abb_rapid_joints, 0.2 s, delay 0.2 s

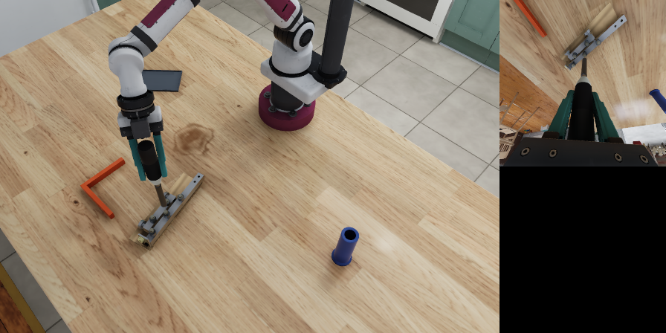R joints 2 31 84 8 66 -91, 497 65 219, 21 34 -92, -85 53 0, 33. Camera 710 585 940, -41 -43 -80, -72 69 0
MoveAbsJ [2.5,31.0,83.7,7.7,65.8,-90.9], vmax, fine, tool0;
g_MoveTo 33.2;

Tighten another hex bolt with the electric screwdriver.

MoveAbsJ [3.3,33.8,78.6,5.5,73.5,-102.8], vmax, fine, tool0;
g_MoveTo 19.8;
